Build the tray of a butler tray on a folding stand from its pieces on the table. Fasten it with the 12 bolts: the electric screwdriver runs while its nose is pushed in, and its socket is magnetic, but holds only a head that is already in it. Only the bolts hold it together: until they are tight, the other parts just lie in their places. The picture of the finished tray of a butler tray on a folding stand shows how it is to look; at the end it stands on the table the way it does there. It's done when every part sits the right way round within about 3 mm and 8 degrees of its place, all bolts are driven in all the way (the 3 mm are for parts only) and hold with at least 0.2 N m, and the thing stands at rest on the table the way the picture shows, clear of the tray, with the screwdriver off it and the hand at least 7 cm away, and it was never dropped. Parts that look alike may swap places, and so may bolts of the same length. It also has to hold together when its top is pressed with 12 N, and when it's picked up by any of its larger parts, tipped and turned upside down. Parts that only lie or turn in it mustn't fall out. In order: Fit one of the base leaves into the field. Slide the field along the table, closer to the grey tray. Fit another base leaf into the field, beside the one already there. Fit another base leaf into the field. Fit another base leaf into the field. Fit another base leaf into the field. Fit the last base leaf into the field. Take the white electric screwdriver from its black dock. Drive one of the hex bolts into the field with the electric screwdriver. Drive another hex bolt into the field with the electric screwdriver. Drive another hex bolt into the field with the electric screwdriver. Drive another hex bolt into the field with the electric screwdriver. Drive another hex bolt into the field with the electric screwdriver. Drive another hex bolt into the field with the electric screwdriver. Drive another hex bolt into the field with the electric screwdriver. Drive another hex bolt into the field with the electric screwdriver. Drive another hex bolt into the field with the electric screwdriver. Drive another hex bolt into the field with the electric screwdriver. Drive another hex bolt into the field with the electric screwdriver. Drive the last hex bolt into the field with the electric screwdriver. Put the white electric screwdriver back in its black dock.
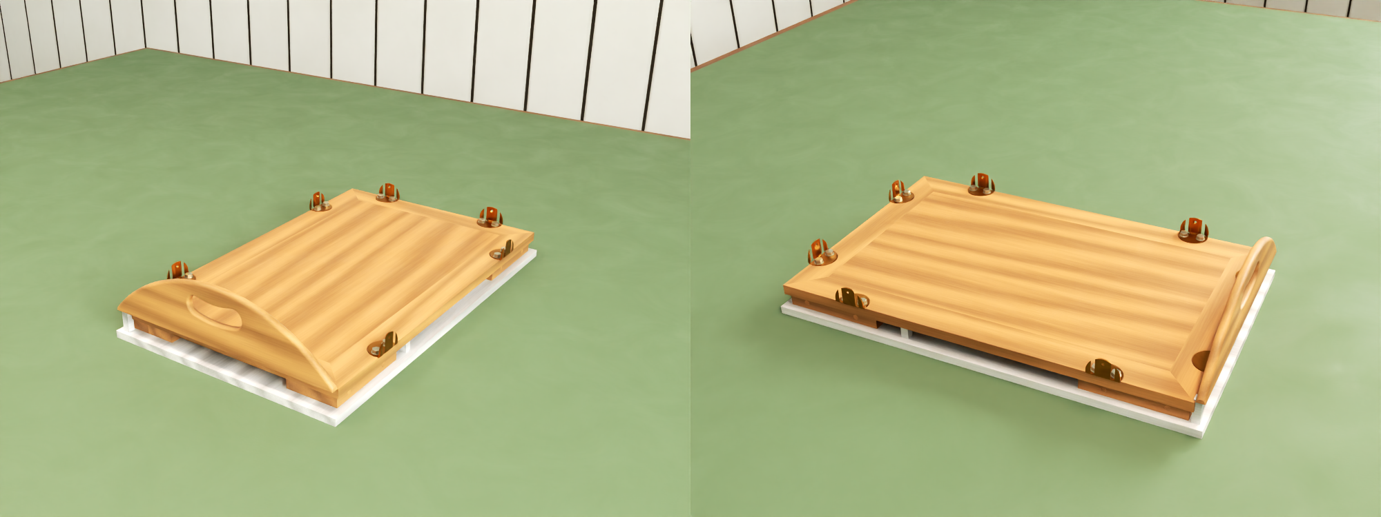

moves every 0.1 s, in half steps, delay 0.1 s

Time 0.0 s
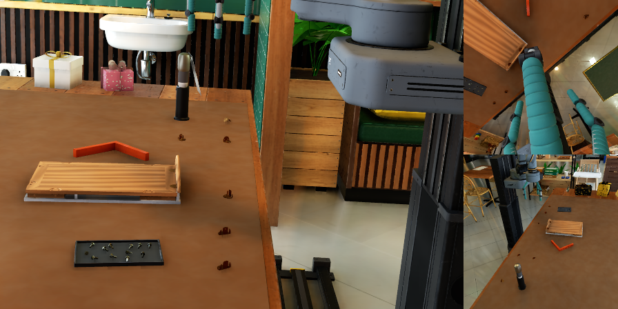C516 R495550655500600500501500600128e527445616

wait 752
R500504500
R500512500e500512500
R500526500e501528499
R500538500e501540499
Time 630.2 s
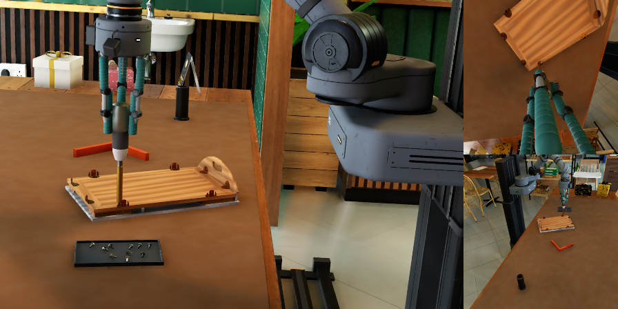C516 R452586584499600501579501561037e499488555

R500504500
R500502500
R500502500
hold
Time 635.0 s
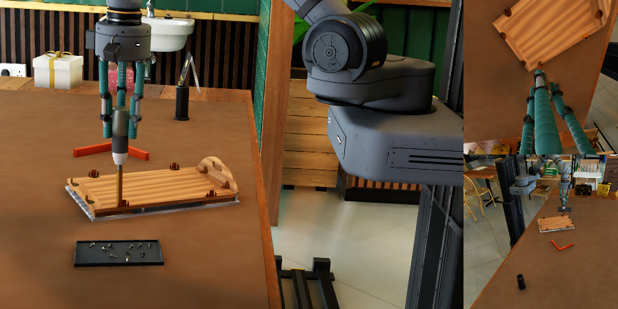C516 R452588584499600501579500562037e498489555

R500492500500492500500
R501496501500500500500
R500498500500506500500
R500498500500502500500
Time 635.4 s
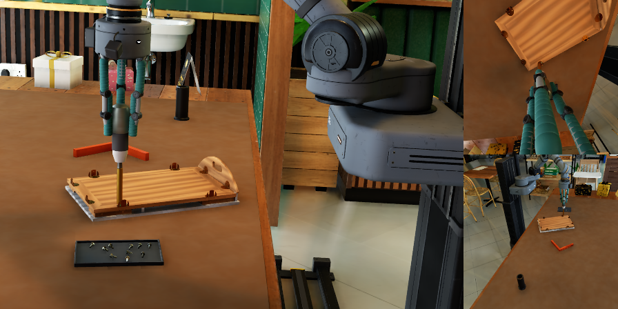C516 R452587584499600501577500564037e498488555

R500496500500498500500
R501496501
hold
hold
hold
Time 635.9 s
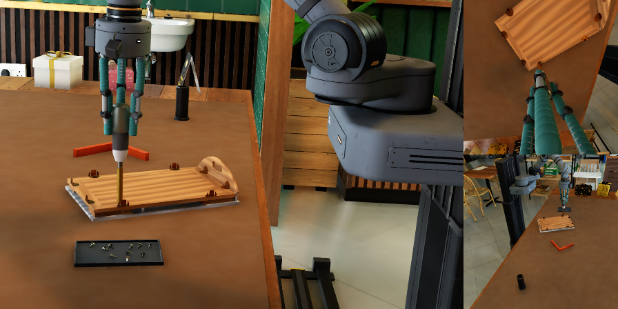C516 R452586584499600501577500564037e498488555

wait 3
R500496500
R500488500
R500480503
R501476504
R503476506
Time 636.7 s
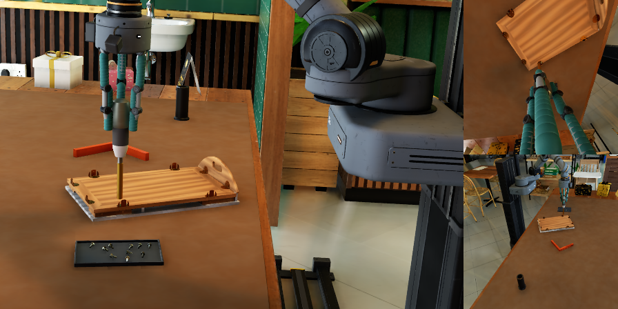C516 R452584584499600501577500564037e499487555

R503478509
R501484507
R501492504
hold
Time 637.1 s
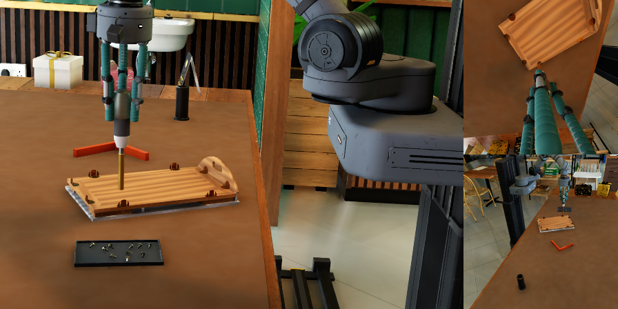C516 R452580586499600501577500564037e500485555

hold
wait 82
R500498497500498500500
R500498492500492500500
R501498480500482500500
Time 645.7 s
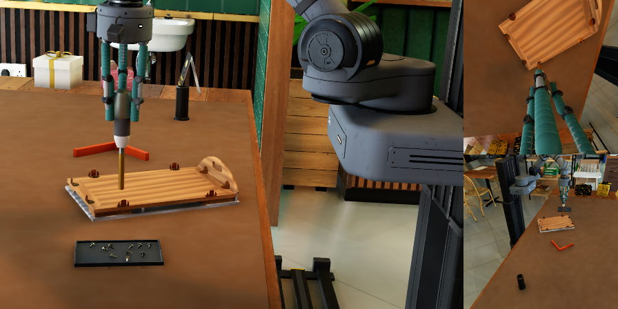C516 R452580585499600501576500565037e500485555

R501496463500468500500
R502492446500456500500
R502490435500444500500
R501488425500436500500
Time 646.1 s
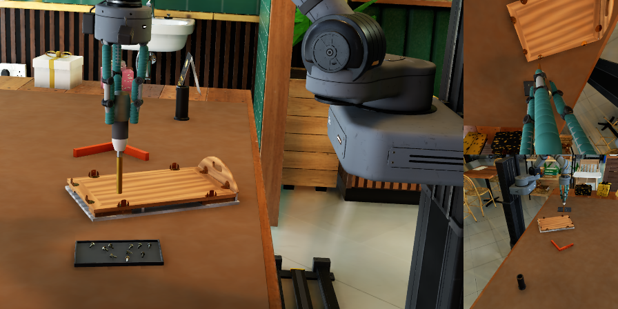C516 R452579576498600501556500583037e501483551

R502488421499432499500
R504490419499432499500
R504494419499432499500e514496457
R501500422500432500500
